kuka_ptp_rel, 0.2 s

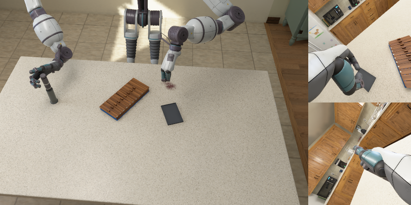R joints 69 68 -107 102 -46 -66 -134, 691 -447 220, 91 40 1, 40 -91 -4, 0, tips 84 118 98, 33 101 130, 7 105 137. L joints 39 51 -42 123 36 -75 41, 592 201 214, 0 0 -100, -98 21 0, 0, tips 24 -43 133, 27 -74 135, 9 -54 93. Torso joints 560. Base. Camera 1721 210 1376, -63 -4 -77, -8 100 1

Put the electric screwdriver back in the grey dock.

R: PTP_REL {A1 -0.46, A2 1.18, A3 -0.10, A4 0.87, A5 -0.82, A6 -0.16, A7 0.48}
L: PTP_REL {A1 -0.01, A2 0.01, A3 0.00, A4 0.05, A5 -0.02, A6 -0.02, A7 0.03}
L: GRIP(0.0)
